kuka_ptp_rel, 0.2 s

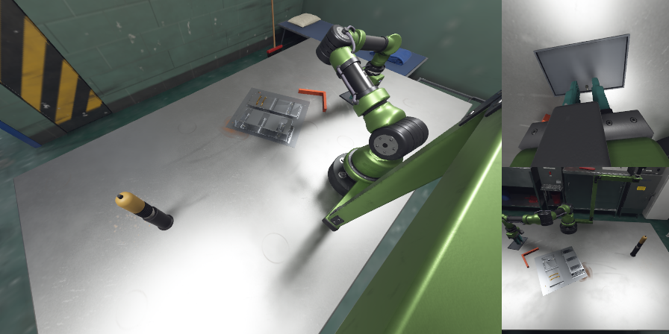R joints 12 72 -79 99 46 92 -36, 223 -385 25, 0 0 -100, -99 14 0, 26. Camera 31 455 531, 39 -35 -85, -66 -75 0

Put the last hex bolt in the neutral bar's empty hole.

PTP_REL {A1 0.11, A2 0.27, A3 0.11, A4 -0.01, A5 0.33, A6 -0.11, A7 0.41}
GRIP(18.0)
